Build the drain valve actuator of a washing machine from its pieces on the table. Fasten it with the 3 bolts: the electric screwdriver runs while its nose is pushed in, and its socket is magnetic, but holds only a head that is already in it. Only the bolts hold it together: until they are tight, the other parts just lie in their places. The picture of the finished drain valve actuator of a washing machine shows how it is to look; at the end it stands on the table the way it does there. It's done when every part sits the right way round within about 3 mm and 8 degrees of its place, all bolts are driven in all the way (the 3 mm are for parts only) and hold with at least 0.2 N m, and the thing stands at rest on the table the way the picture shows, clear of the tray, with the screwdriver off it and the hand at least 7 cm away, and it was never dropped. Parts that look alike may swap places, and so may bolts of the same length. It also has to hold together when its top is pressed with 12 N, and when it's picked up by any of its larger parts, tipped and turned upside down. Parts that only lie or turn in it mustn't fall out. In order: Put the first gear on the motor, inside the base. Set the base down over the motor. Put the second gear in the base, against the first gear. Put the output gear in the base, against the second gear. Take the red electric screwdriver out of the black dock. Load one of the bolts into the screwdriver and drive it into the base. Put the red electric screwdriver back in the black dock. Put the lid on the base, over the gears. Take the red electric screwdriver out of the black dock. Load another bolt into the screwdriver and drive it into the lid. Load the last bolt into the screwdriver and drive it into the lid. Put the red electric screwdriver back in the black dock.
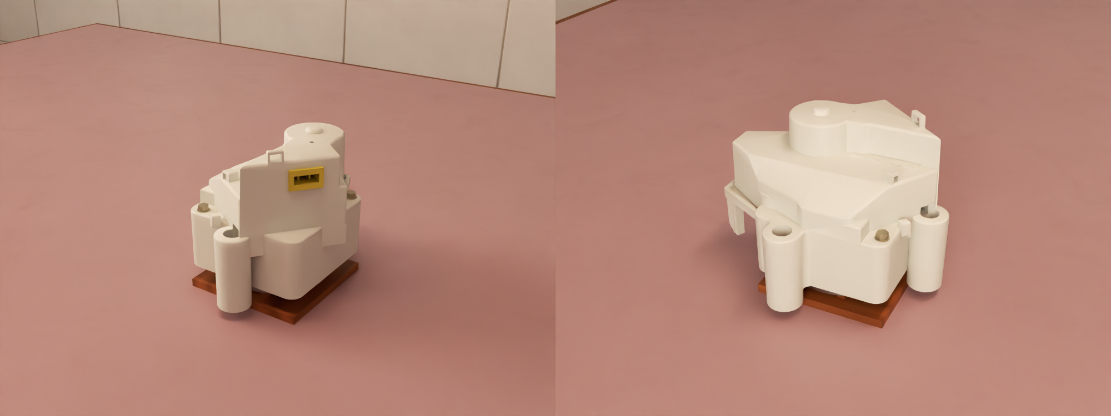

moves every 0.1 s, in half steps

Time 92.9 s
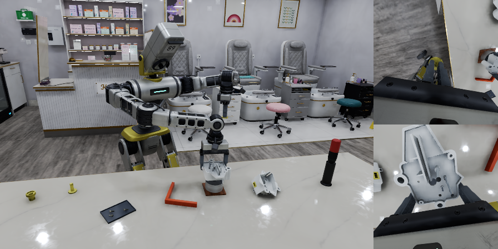C520 R532640488500600500401500488093e460578491 L553602561500600500474500403009e573561629

R503542499
R500546500498500499500
R498538499
R498528499
R499518497
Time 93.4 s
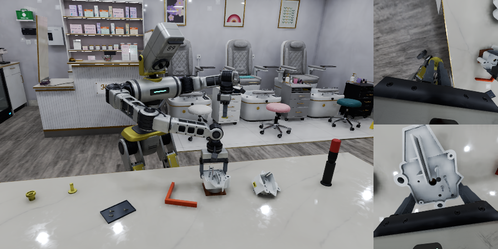C520 R532650488500600500401500488093e461583492 L553602561500600500474500403009e573561629

R500514500
hold
hold
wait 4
R500500500
R500504500
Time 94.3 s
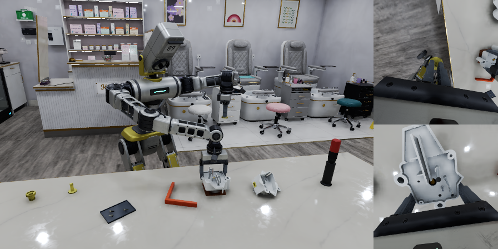C520 R532652488500600500401500488093e461584493 L553602561500600500474500403009e573561629

R500508500
R500510500
R500508500
hold
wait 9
R500502500
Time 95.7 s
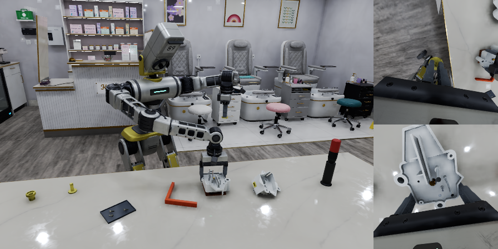C520 R532654488500600499401500488093e461585493 L553602561500600500474500403009e573561629

R500504500
hold
R500504500500500500516
hold
R500504500
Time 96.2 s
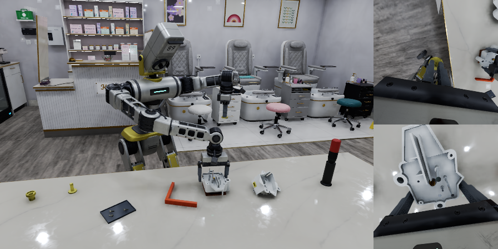C520 R532654488500600500401500488109e462585494 L553602561500600500474500403009e573561629

L500500500
hold
R500490500
R500478500
R500460500
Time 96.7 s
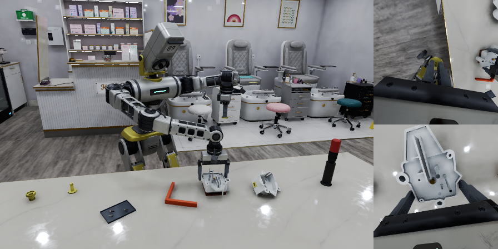C520 R532651488500600500401500488109e461584493 L553602561500600500474500403009e573561629

R500442500
R500434500
R500434500
R500450500
R498468499
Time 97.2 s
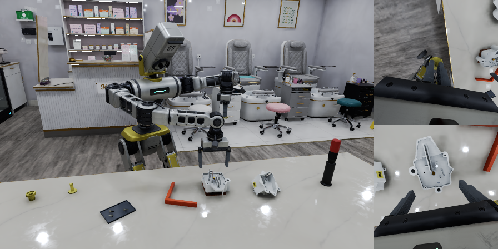C520 R532636488500600499401500488109e460576490 L553602561500600500474500403009e573561629

R498486499
R500496500
hold
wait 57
R496498500 L499502497
R487494500 L497504489500498500500
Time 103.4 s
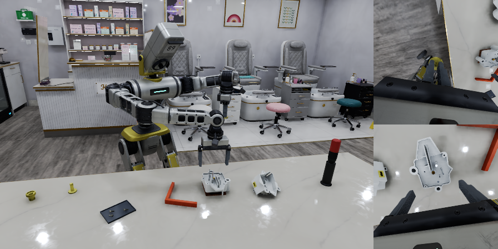C520 R532634488500600500401500488109e460575490 L553602561500600500474500403009e573561629

R474490498 L493508476500494500500
R453482495 L486516458500488500500
R433472494 L479522441500482500500
R415466493 L476526426500478500500
R406464493 L474530413497478501500
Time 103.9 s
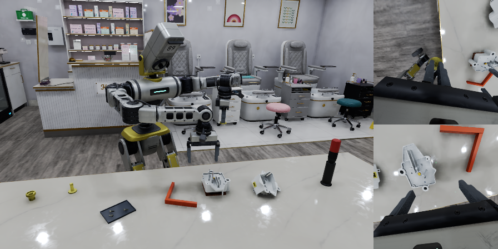C520 R517629486501600499401501488109e445572480 L549606548500600500487500401009e574560614

R404462494 L473532411497476501500
R404462494 L471530410498476499500e488498408
R404462494 L469530409500476500500
R402462493502498501500 L469530409500474500500
R402464493 L472532408498474499500
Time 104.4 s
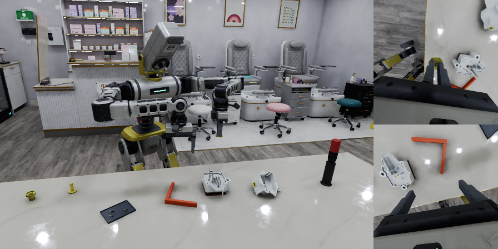C520 R494619485501600499401501488109e419568472 L542614526500600501508501400009e570562589

R402462493 L474532409498476499500
R404462492501500503500 L473534411498476499500
R404462492 L471532410498476499500
R402462493 L471532410497476501500
R404462492 L472530412497476501500
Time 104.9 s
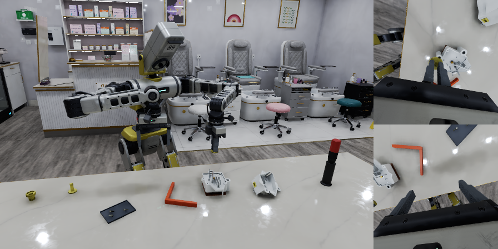C520 R464608483501600499401501488109e393565474 L533624498500600500533500406009e558566566

R415466493 L477526424498478499500
R429474494501498503500 L483520439498482499500
R451482494 L488514459498488499500
R472490497 L494508477498494499500
R489494499 L498504490
